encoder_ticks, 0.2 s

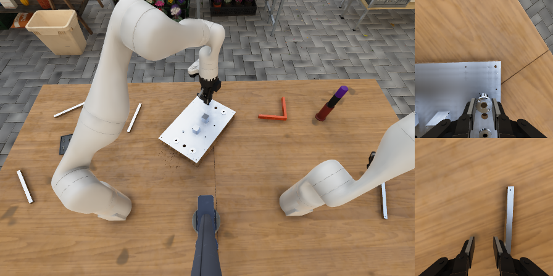R joints -65 31 9 121 -9 28 59, 178 -675 59, 0 0 -100, -36 -93 0, 32. L joints 44 48 13 74 -12 59 -81, 519 -20 91, -1 1 -100, 79 -61 -1, 27. Camera -94 -2 808, 49 -1 -87, -2 -100 0
1310,2402,2146,3429,1942,2366,2723,32,2550,2599,2200,2892,1914,2722,1121,27

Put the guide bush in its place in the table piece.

1310,2402,2146,3429,1942,2366,2723,32,2550,2608,2199,2902,1912,2701,1123,0
